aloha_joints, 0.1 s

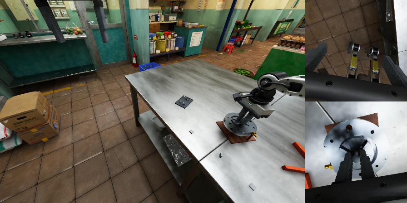R joints 99 64 -116 82 -83 74 -81, 467 -422 83, -1 0 -100, 99 13 -1, 16. L joints 125 31 -91 72 -65 115 -134, 459 188 429, 0 0 -100, -1 -100 0, 110. Torso joints 363. Base. Head 0 40. Camera 125 0 486, 77 0 -64, 0 -100 0
[2.180, 0.547, -1.585, 1.254, -1.142, 2.009, -2.344, 1.00, 1.734, 1.115, -2.020, 1.438, -1.457, 1.287, -1.416, 0.14, 0.363, 0.000, 0.000, 0.000, 0.002, 0.699]

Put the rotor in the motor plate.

[2.181, 0.547, -1.585, 1.254, -1.142, 2.009, -2.344, 1.00, 1.728, 1.113, -2.020, 1.435, -1.459, 1.281, -1.417, 0.00, 0.363, 0.000, 0.000, 0.001, 0.002, 0.699]
